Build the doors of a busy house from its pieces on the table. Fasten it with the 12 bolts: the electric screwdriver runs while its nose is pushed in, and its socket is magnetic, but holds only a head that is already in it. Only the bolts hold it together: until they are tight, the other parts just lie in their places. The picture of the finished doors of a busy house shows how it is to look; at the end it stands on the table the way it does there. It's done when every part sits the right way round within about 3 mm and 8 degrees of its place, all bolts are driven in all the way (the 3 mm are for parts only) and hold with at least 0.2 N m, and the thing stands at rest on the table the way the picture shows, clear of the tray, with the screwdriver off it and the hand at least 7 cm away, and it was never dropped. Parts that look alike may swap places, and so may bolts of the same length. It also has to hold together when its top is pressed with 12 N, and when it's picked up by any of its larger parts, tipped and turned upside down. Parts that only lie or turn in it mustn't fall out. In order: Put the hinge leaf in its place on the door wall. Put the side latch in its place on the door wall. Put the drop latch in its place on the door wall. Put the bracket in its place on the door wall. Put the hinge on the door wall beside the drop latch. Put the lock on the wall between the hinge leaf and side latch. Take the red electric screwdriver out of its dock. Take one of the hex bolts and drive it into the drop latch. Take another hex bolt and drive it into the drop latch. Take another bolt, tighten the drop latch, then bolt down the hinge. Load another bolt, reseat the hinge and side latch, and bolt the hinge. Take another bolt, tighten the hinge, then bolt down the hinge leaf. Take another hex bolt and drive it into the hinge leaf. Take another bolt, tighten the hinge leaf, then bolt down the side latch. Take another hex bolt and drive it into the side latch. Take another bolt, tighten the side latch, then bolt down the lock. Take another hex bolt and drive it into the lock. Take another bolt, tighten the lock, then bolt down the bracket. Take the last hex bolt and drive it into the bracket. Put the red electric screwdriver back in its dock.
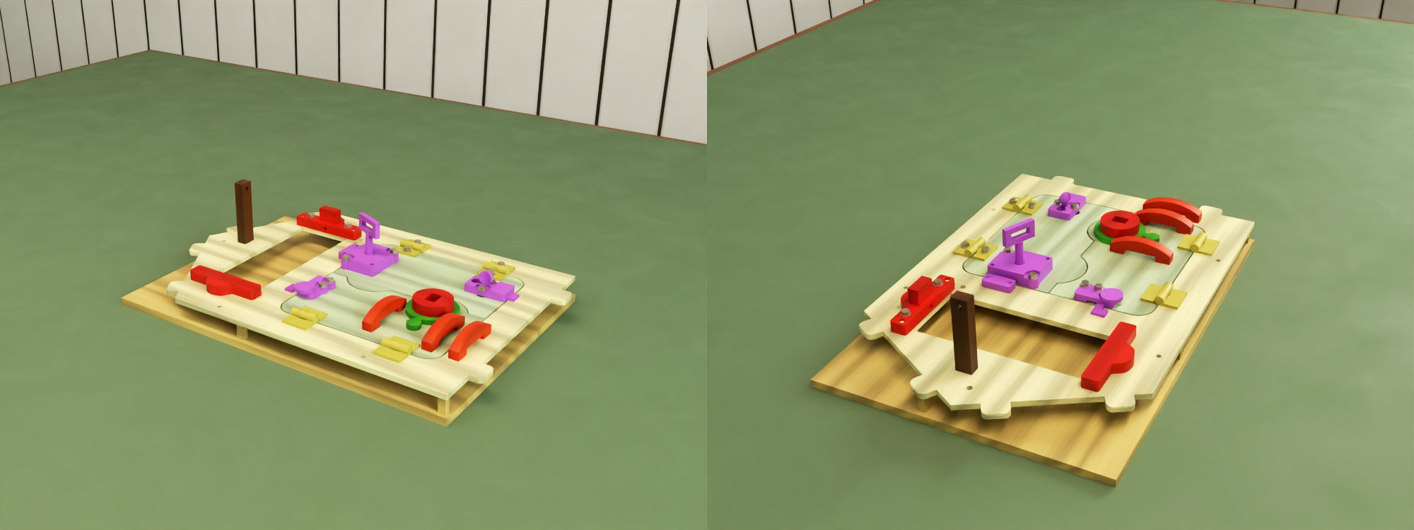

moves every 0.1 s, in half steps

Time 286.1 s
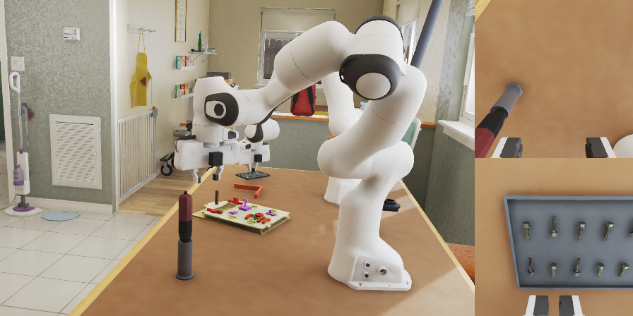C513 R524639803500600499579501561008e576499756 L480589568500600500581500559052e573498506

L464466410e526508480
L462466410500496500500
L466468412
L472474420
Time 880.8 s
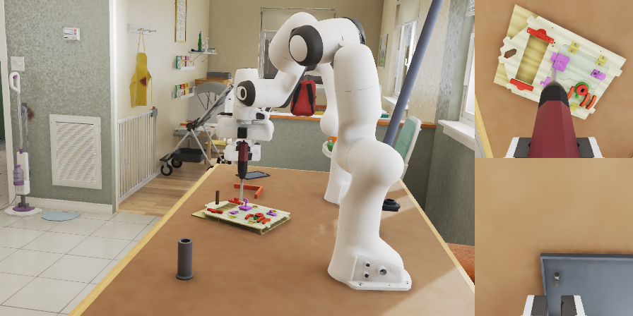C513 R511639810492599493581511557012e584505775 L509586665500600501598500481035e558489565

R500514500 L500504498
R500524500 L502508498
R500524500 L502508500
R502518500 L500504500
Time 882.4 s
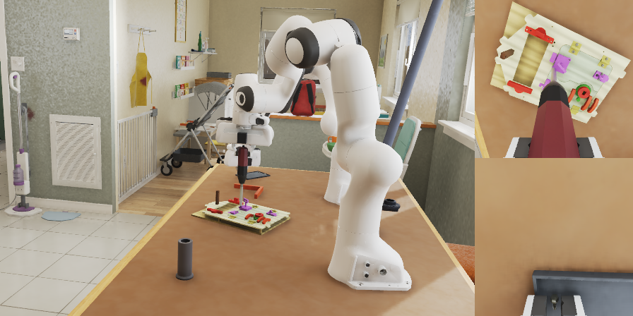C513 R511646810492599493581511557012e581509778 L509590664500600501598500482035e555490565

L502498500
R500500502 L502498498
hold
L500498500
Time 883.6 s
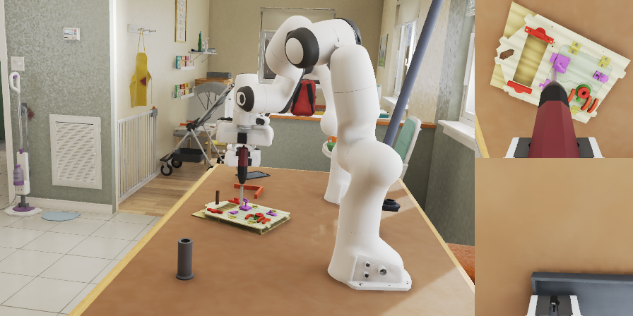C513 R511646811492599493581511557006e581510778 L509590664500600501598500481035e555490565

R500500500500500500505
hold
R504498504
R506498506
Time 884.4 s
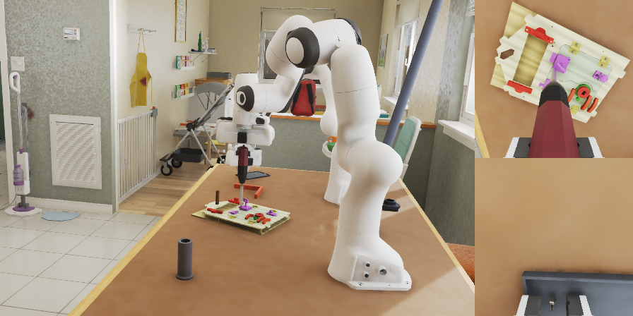C513 R513646812492599493581511557020e582509778 L509590664500600501598500481035e555490565

hold
hold
hold
R500498498
R504490494502500496500
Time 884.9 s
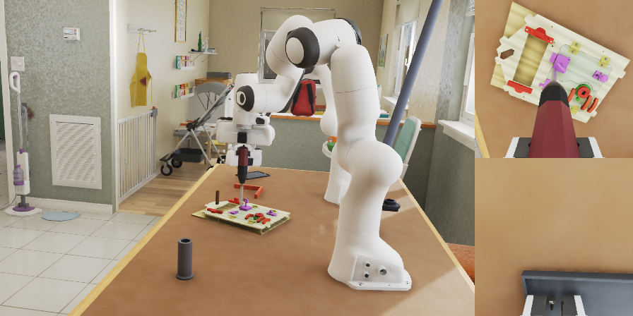C513 R513646812492599493581511557012e582509778 L509590664500600501598500481035e555490565

R506484492506500494500
R506486490506500492500
R506494492506500490500
R504496492504498490500
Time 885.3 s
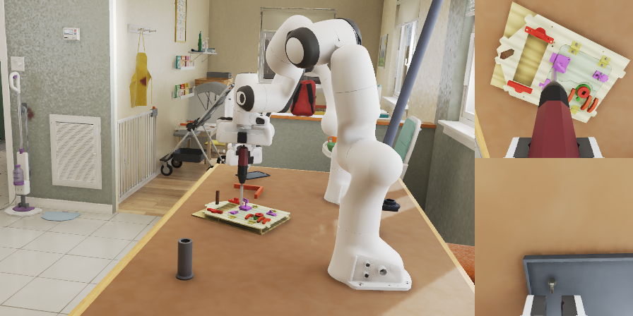C513 R514643810499600497582503558012e581506774 L509590664500600501598500481035e555490565

R504496494504500494500
hold
hold
R500500500
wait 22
R500504500
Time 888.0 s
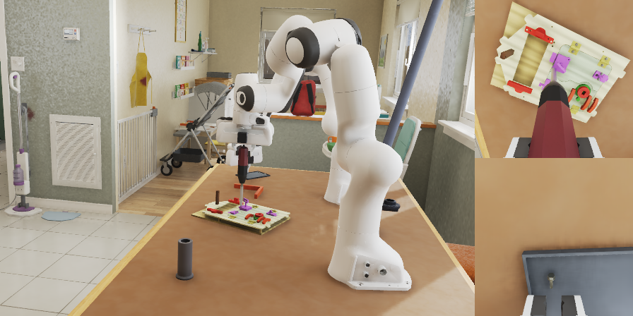C513 R515643809500600499582501557012e580505772 L509590664500600501598500481035e555490565

R500512498
R500516496500502500500
R500512498
R500508500500502500500
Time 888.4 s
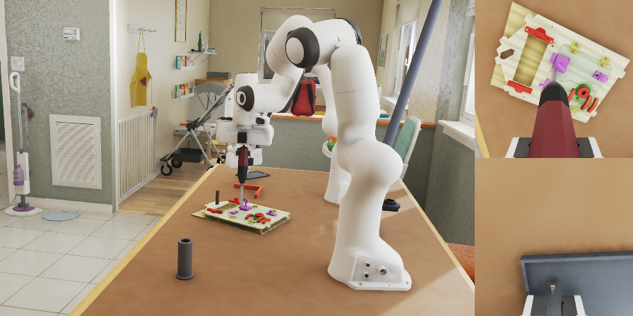C513 R515645809500600499582501557012e579507773 L509590664500600501598500481035e555490565

hold
R500504500
R500502502
hold
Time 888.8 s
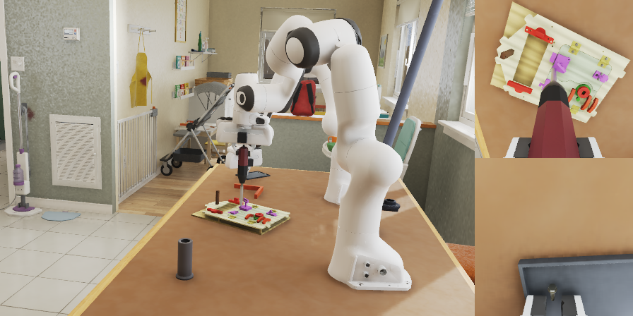C513 R515646809500600498583501556012e578508773 L509590664500600501598500481035e555490565

R500500502
R500502500
hold
R500502500
R500502500
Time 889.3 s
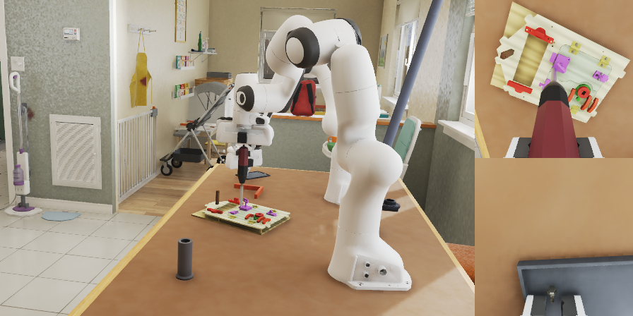C513 R515647809500600499583501556012e578508773 L509590664500600501598500481035e555490565

R500502500
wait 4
R500500500500500500488
hold
hold
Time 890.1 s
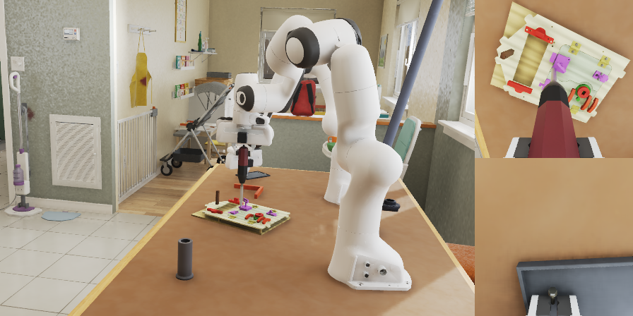C513 R515647809500600499583501556002e578508774 L509590664500600501598500481035e555490565

hold
hold
hold
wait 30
R500494500 L500498502
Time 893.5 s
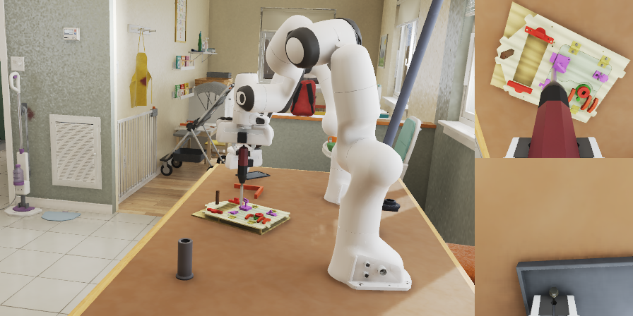C513 R515647809500600499583501556002e578508774 L509590664500600501598500481035e555490565

R500484500 L500500502
R500474500 L500502500
R500468494 L500502500
R496472476496512498500 L500502500
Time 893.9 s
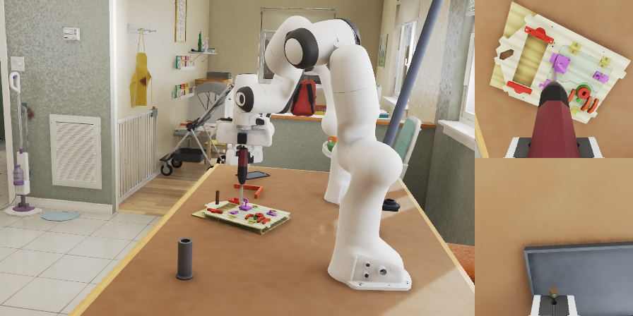C513 R515641808500600498583501555002e580505771 L509591664500600501598500482035e555490565

R490478456492528498500 L500502500
R488486444490542496500 L500502498
R488492442486554494500 L500504498
R486494438486558492500 L500506498
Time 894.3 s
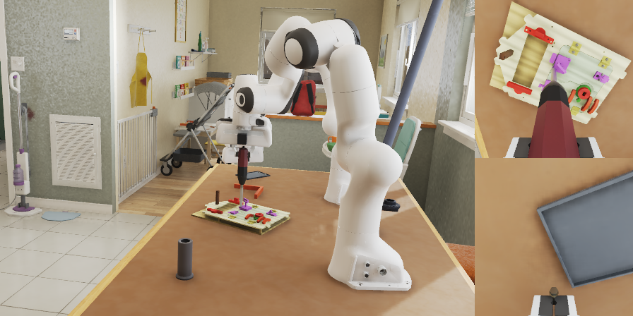C513 R512638796501599489597501522002e580502767 L509591664500600501598500481035e554490565

R488494434486560490500 L500506500
R486492430486558488500 L500506500
R486494426486558486500
R486494424486558484500 L500506498
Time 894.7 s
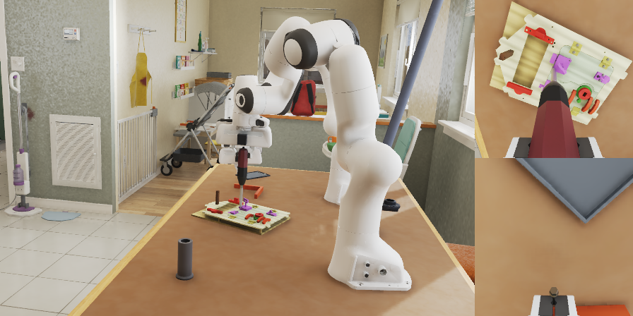C513 R509637781503598478597492477002e579500762 L509592664500600501598501481035e554490565

R486494426486558484500
R486494428486558482500
R486494428488556480500
R482494428488556478500
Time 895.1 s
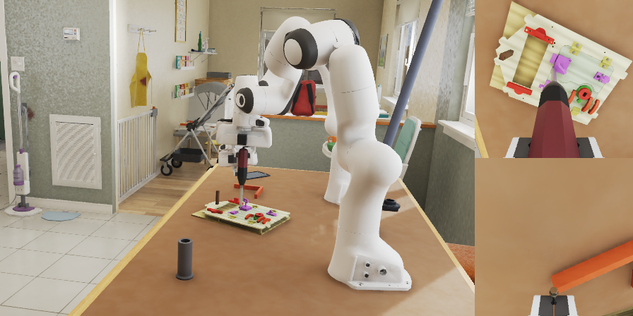C513 R506636767505595469579477443002e577499757 L509592664500600501598501481035e554490565

R480492428488556478500
R480494426488554476500
R482494424490554474500 L500506496
R486496424490554472500
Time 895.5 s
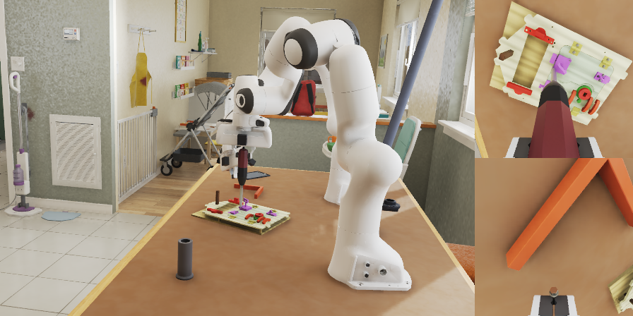C513 R502635751507591459543460419002e574499753 L509592664500600501598501481035e554490565

R488496426490552472500
R488496428488552470500 L502504498
R486496428488552468500 L504506498
R484496430490550466500
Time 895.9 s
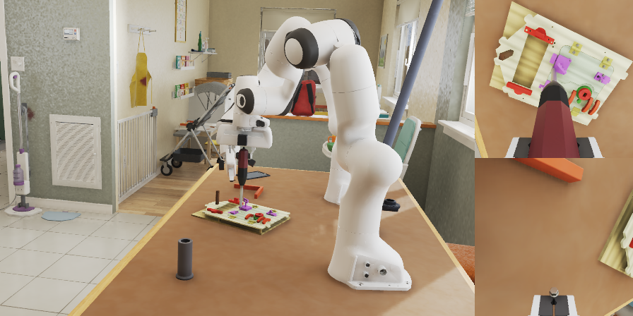C513 R499634733508585447491448415002e571500749 L509592664499600501598501481035e555490565

R484496428490548464500 L502504500
R486496428490548464500 L500504502
R488496428492548462500
R486496428492546460500
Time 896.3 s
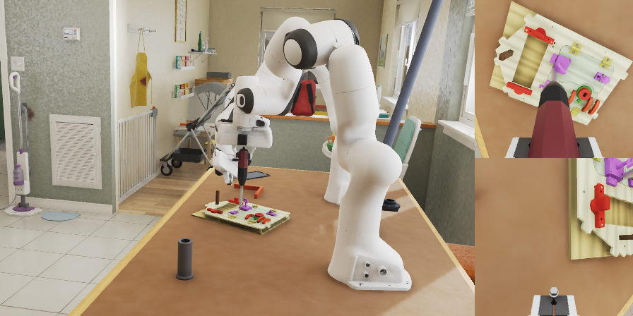C513 R497633720511579440452451427002e567502746 L509592664499600501598501481035e554490565

R484496426492546460500 L498506498
R484494430492546458500 L500506498
R488494432492544458500
R488496436492540458500
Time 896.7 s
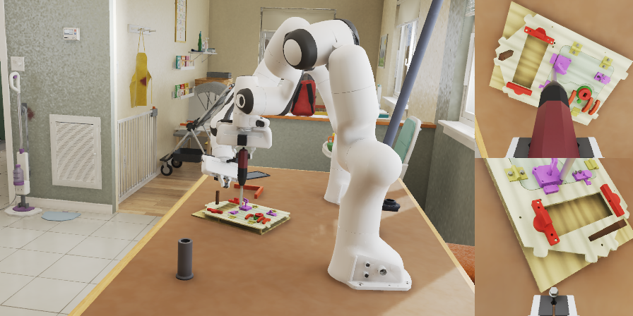C513 R493632703513571431414473457002e563504742 L509592664499600501598501481035e554491565

R490498438492538458500
R492500450492534460500
R492500460494530464500
R494502464496520476500 L500502498
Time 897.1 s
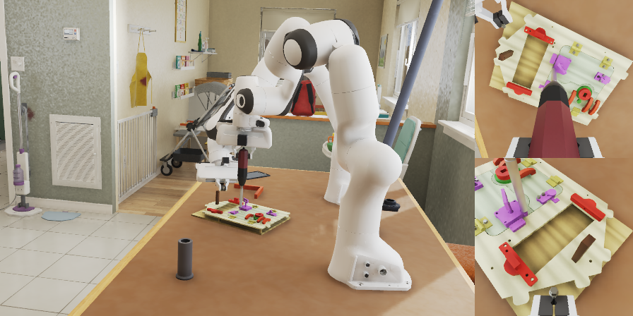C513 R492632692515564424402499480002e560507740 L509592664499600501598501481035e554491565

R496506464498508490500 L500500498
R498514470 L500500498
R502520478 L498500500
R502518488 L498500500
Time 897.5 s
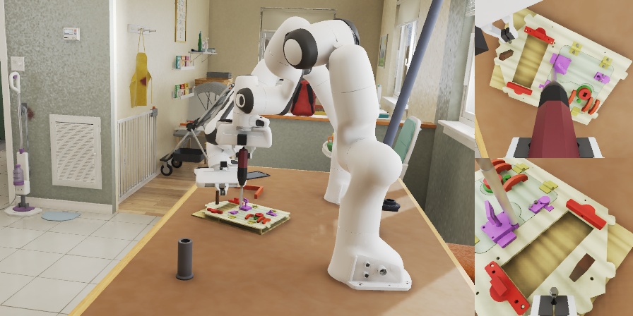C513 R492635686515563423402501482002e557510739 L509592664500600501598500481035e554490565

R502514494
R502512496
R500510496
R500506496
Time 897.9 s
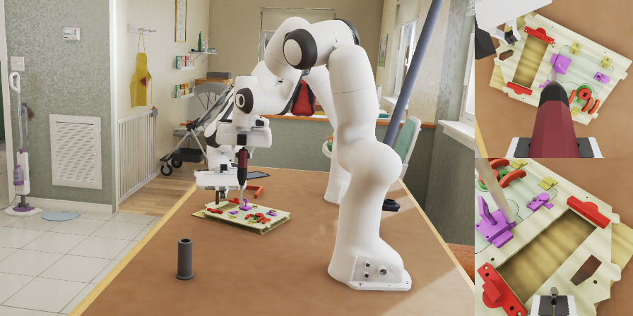C513 R492637685515563423402500482002e556512738 L509592664500600501598500481035e554491565

R500506498
R500506498
R500508498
R500508500
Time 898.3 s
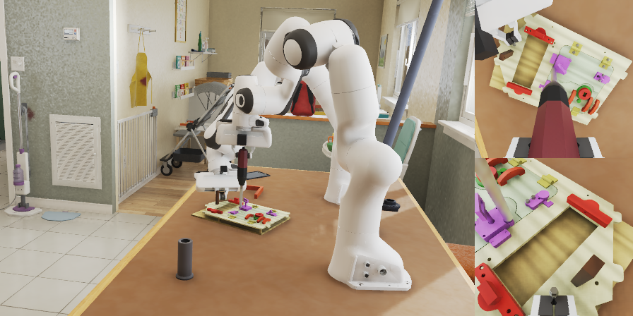C513 R492639685515563424402500482002e555513738 L509592664500600501598500481035e554491565

R500508500
R498506500
hold
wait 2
R502500500
